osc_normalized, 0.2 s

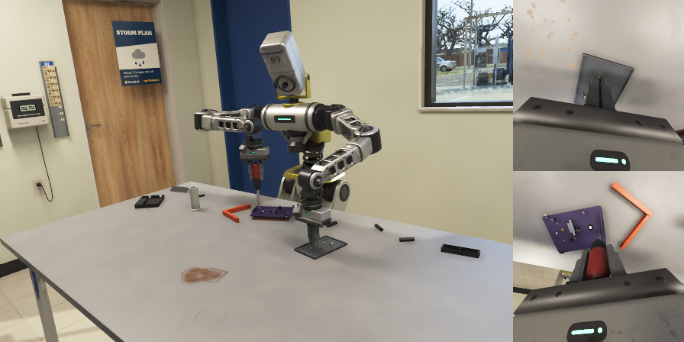R 332 22 159, 1 0 -100, 47 -88 1, 30. L 498 424 31, 0 0 -100, -10 -100 0, 2. Base. Camera 1415 1137 549, -68 -70 -23, -70 71 -9

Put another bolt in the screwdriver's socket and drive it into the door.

[0.000, 0.000, 0.000, 0.000, 0.000, 0.000, 0.63, 0.000, -0.001, 0.007, 0.000, 0.000, 0.000, 1.00, 0.000, 0.000, 0.000]
